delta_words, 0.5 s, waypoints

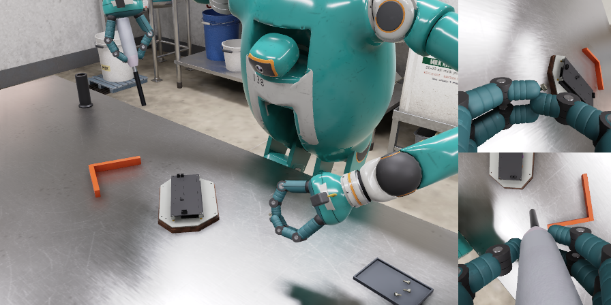R -229 312 1081, 14 96 -24, -97 9 -22, 19, tips 0 -17 143, 12 20 145, -12 17 145. L 74 512 706, -84 50 18, -28 -70 66, 0, tips 0 5 129, 12 -4 130, -12 -3 130. Base. Camera 608, 0 47 88, 100 1 0

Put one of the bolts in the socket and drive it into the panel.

R right 65 down 9 near 101 tipnear 3 cw 4 tipright 3 close 15t500526488i500474489m500480491 L left 67 up 4 away 23 tipnear 16 cw 11 tipleft 12t500497498i500501500m500502499 B500500500
